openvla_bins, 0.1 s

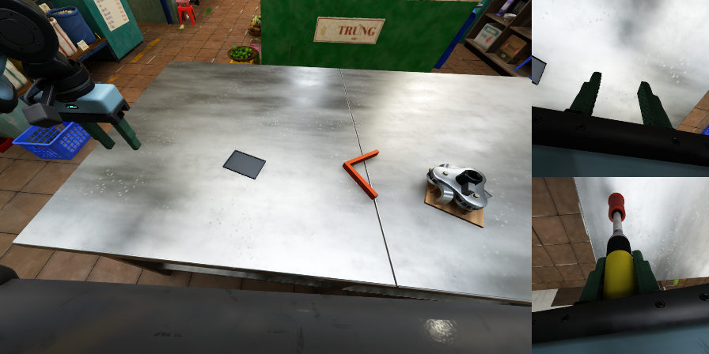R 821 30 198, 18 56 81, -5 -82 58, 32. L -316 -74 404, 0 57 82, -100 -3 2, 49. Base. Camera 458, 0 -58 -82

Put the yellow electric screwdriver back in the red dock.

128 131 133 128 128 128 2 128 128 128 128 128 128 115 128 128 128
